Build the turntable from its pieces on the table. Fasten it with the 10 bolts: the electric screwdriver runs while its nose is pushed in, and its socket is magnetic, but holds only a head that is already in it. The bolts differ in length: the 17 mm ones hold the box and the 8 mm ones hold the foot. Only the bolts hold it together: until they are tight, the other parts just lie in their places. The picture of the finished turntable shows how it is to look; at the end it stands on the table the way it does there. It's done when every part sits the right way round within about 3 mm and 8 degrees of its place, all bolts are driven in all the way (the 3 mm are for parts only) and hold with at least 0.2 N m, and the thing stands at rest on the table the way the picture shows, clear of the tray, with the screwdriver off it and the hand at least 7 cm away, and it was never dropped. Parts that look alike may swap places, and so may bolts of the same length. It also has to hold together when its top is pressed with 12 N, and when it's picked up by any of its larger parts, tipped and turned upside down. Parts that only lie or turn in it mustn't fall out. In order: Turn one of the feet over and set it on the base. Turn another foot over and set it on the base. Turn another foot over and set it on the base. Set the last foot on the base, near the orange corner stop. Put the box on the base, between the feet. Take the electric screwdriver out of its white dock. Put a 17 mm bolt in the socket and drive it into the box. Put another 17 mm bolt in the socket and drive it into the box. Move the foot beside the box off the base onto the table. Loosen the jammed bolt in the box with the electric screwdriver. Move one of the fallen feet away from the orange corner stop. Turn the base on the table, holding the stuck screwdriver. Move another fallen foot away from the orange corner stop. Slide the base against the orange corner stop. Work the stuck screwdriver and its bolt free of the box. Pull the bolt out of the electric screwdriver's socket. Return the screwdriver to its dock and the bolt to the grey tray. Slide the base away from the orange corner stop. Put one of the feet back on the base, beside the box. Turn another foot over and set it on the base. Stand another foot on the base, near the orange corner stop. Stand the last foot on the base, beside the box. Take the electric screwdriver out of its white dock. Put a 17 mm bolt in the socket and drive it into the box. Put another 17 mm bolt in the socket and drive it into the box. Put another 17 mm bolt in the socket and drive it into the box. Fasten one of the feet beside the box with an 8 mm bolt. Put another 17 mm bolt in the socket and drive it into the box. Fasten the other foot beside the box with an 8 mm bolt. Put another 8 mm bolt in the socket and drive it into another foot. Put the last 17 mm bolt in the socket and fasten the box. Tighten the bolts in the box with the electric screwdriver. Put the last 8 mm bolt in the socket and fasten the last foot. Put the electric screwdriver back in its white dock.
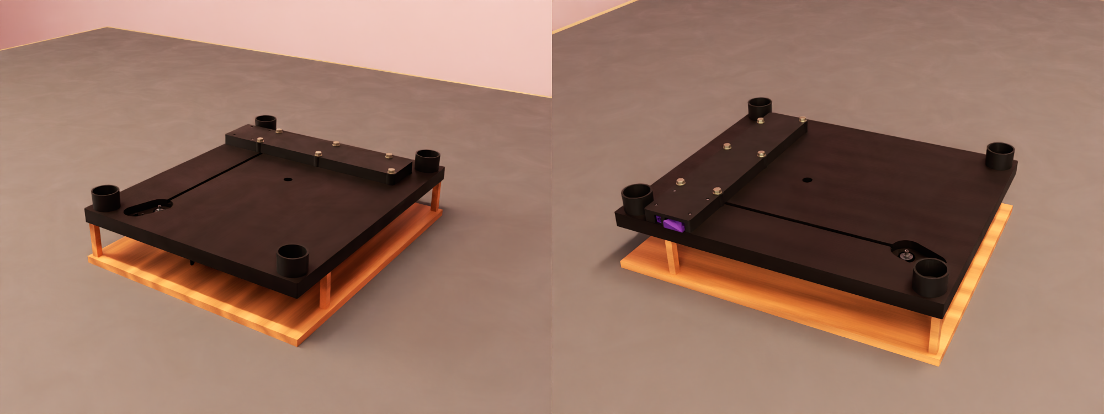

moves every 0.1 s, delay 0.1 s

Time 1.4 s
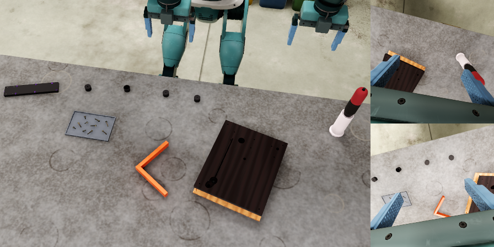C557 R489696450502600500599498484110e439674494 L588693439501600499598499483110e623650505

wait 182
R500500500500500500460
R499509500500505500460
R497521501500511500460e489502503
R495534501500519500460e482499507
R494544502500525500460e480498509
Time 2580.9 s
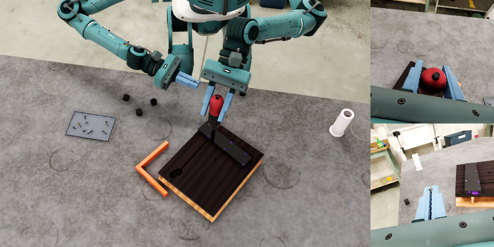C557 R512736438589512457457500410002e405723507 L518690373466559427409500542034e589686460

hold
hold
hold
hold
hold
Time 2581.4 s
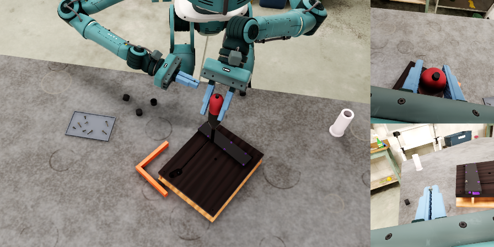C557 R512736439589512457456500410002e404723508 L517689374466559427409500542034e589686460

hold
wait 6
R496501499502501502500
R485504497506504505500
R473507494511507509500
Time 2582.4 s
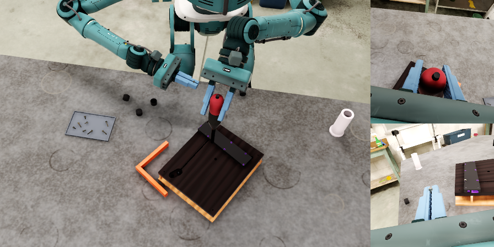C557 R509737438588517455454502411002e403718508 L518689374466559427409500542034e589686460

R464510492515510512500
R458512491517512514500
R451513490520513515500
R445514488522515517500
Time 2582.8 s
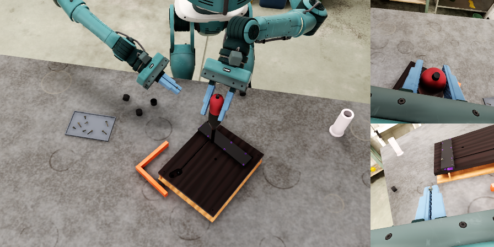C557 R491741435573546450439512422002e399701513 L518689374466559427409500542034e589686460

R442514488522515518500
R443512490522515518500
R441512492522515518500
R442513494522515517500
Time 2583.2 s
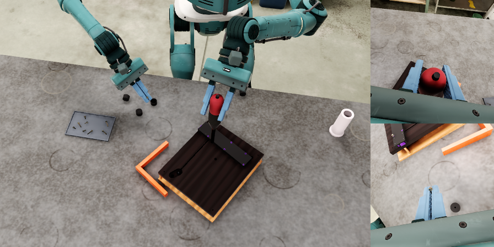C557 R466747430545578457419516443002e399698515 L518689374466559427409500542034e589686460

R442512495522515517500
R443511494522514518500
R443510493522514518500
R445510494522514517500
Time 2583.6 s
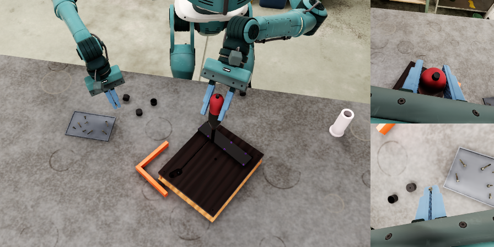C557 R444751428519595476407510464002e400703509 L518689374466559427409500542034e589686460

R456513496518511514500
R470518497513508511500
R485521498507504506500
R497521499
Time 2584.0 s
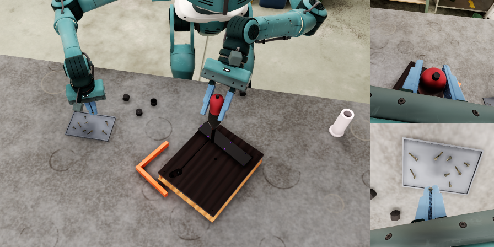C557 R426758425498600500402498481002e405711497 L518689374466559427409500542034e589686460

R502516500
R503510501
R502507500
R501507500
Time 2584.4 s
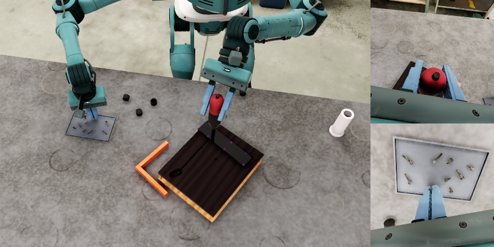C557 R427763425498600499402498481002e405712497 L518689374466559427409500542034e589686460

R501507501
R501506501
hold
R500501500500500500514
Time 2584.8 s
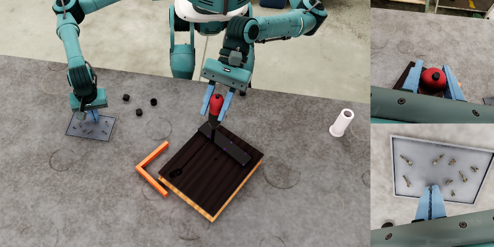C557 R427766426498600499402498480002e405713498 L518689374466559427409500542034e589686460

R500500500500500500508
hold
hold
hold
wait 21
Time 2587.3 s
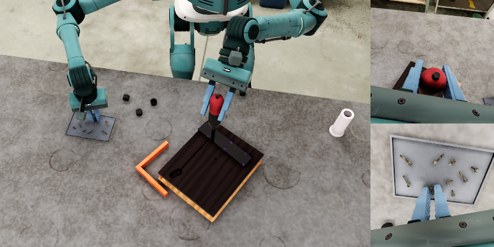C557 R427766426498600499402498480010e405713497 L518689374466559427409500542034e589686460

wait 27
R500499500 L501499501
R500491500 L510499503500498500500
R501480501 L522499506500496500500
R501472507 L537499510500493500500
R500469515 L547499513500491500500
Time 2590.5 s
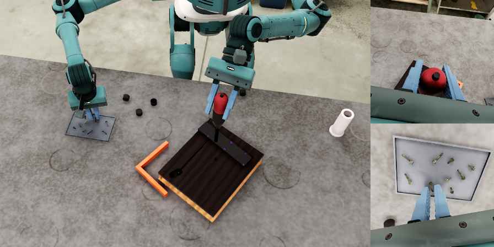C557 R427760426498600499402498480010e404711498 L524689376469559425408500538034e598686460

R499468526 L551498514500491500500
R499469536 L552497513500491500500
R500469540 L553497513500490500500
R501469540 L553497514500490500500
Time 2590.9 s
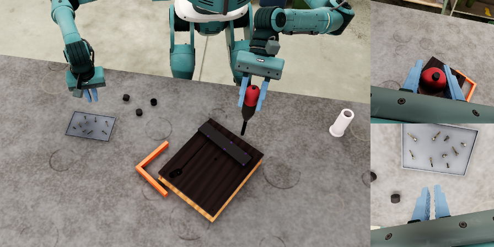C557 R427746439498600499402497480010e400701510 L547688381480558421403500525034e616688464

R500470538 L553497515500490500500
R500472536 L551497515500490500500
R500478529 L550498515500490500500
R500486520 L551499514500490500500
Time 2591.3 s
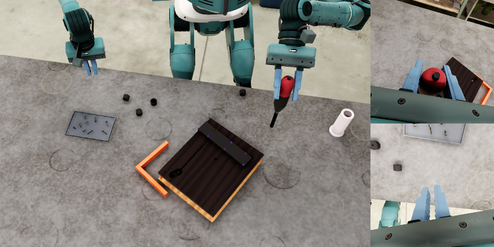C557 R427734455497600499402497481010e399689525 L570688388492558419401500510034e631690471

R500493510 L552499514500490500500
L552499514501490499500
L552498514500490499500
L553497514500490500500
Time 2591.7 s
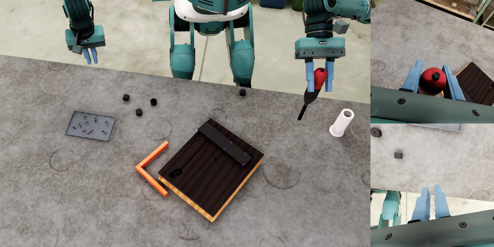C557 R427731459498600499402498480010e399688527 L593687394504558419400501495034e644691481

L553497514500490500500
L552498514500491500500
L551499515500491500500
L548499515500491500500e518501527
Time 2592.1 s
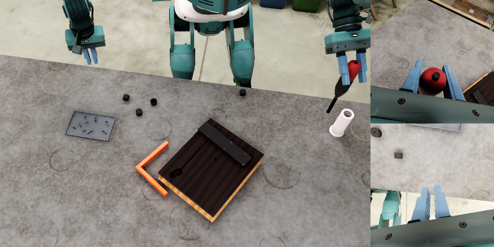C557 R427731458498600499402498480010e399688527 L613687400514558420402501483034e651693489

Re500501500 L539505513500492500500
L527512510500495500500
L514518506500497500500
L504519503
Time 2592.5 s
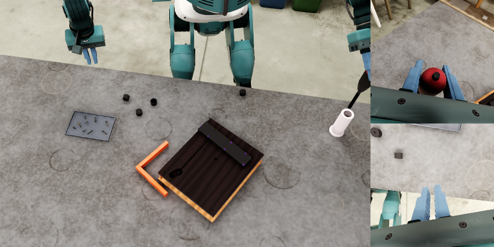C557 R427731459498600499402498480010e399688527 L632691406524557422404500471034e659695501

L499512501
hold
hold
hold
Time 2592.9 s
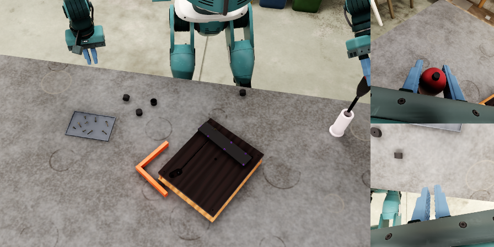C557 R427731458498600499402498480010e399688527 L632695406524558422404500471034e660696502

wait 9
L500501500
L501507499
L501515498
L501523499
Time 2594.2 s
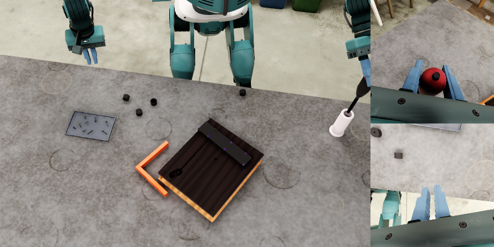C557 R427731458498600499402498480010e399688527 L632697406524558422404500471034e660697503

L501527500
L501529500
L500528500
L500527501
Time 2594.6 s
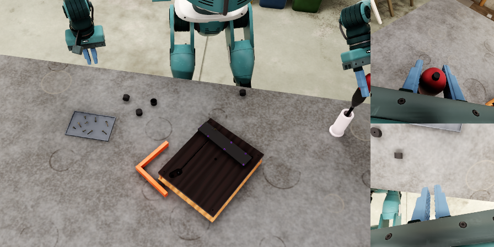C557 R427731458498600499402498480010e399688527 L632710405524557422404500471034e661702505

L500524502
L500517502
L500511501
L500509500
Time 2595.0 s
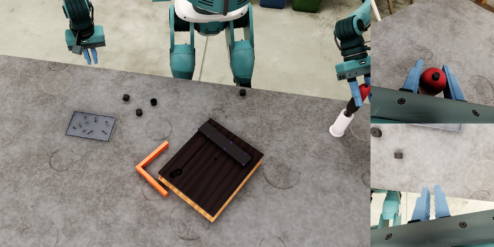C557 R427731458498600499402498480010e399688527 L632719406524557422404500471034e662704507

L500507500
L501504501
hold
hold
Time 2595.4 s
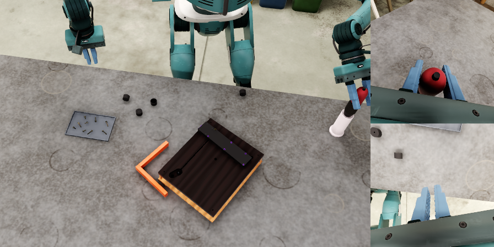C557 R427731458498600499402498480010e399688527 L632721405524557421404499471034e662705508

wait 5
L501501501501500499528
hold
hold
L500501500
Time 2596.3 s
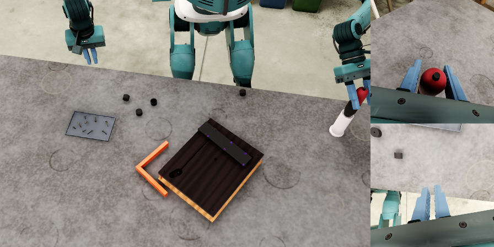C557 R427731459498600499402498480010e399688527 L632721406524557422404500471048e662705508

L500501500
hold
hold
L498497505
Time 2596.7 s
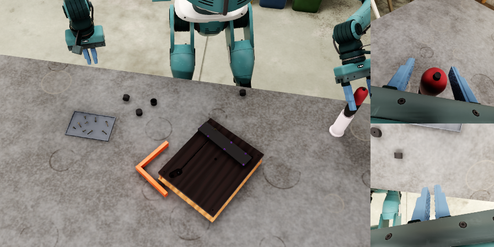C557 R427731459498600499402498480010e399688527 L632722406524558422404500471062e662705508

L496491513
L493483521
L490478526
L491480525
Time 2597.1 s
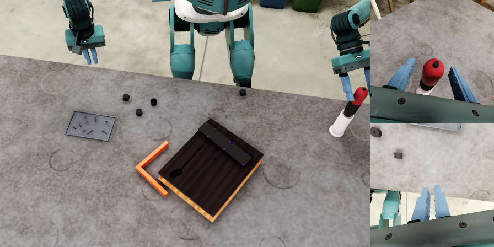C557 R427731459498600499402498480010e399688527 L630715414524558422404500471062e663703511

L493485520
L496491511
L498497504
hold
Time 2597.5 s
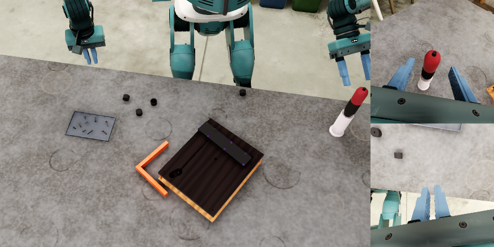C557 R427731459498600499402498480010e399688527 L627711420524558422404500471062e664701513

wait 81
L500499500
L500491500
L500483500e499492497
Re500500500 L500480501
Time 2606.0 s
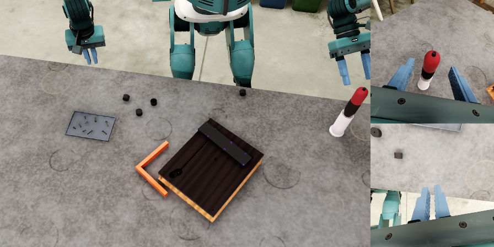C557 R427731458498600499402498480010e399687527 L627708420524558422404501471062e664700512

L500482500e499494496
Re500504500 L500489500
Le500497499
Re500503500
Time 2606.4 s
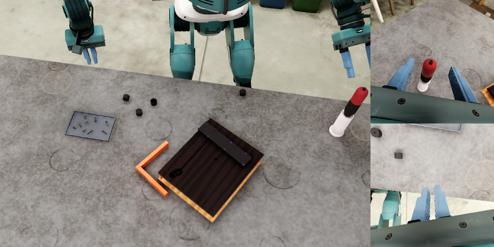C557 R427731458498600499402498480010e399687527 L627702420524558422404500471062e663699511

Le500498501
hold
hold
hold
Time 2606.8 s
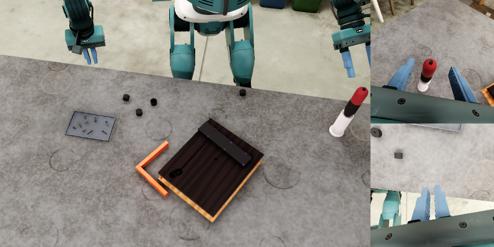C557 R427731458498600499402498480010e399687527 L627702420524558422404500471062e663698511

hold
hold
B500501505
B502505518
B505511535
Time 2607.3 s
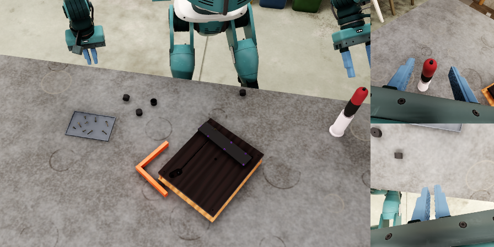C557 R428731457498600499402498479010e400687524 L629702421525558422405501470062e665698514

B507516550
B507519559
L500500500 B507519559
B506516552
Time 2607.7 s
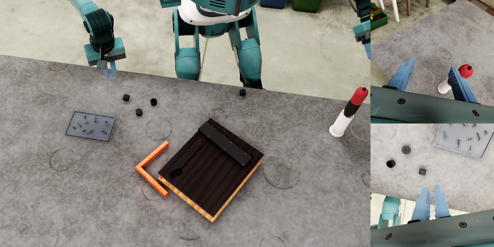C557 R451731440498600499407498464010e413687501 L655702436537558427410500455062e676698534

B504512540
B502507522
B502503511
B504504517
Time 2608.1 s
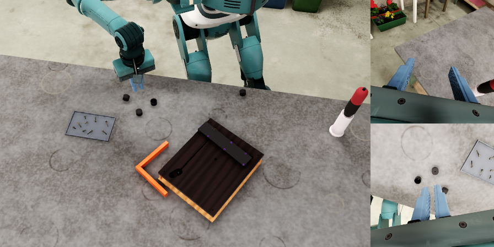C557 R467731431498600499411498455010e421687490 L670702448544558431415500447062e680698546

B507508534
B510513550
B511516559
B511516560
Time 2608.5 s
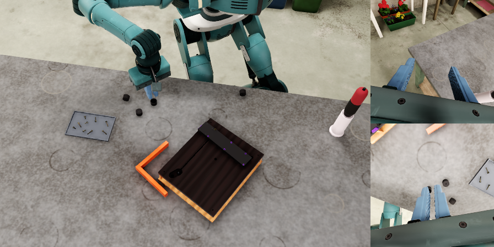C557 R485731421498600499417498445010e436687472 L685702461552558437422501437062e684698562

B510514553
B508511540
B504506522
hold
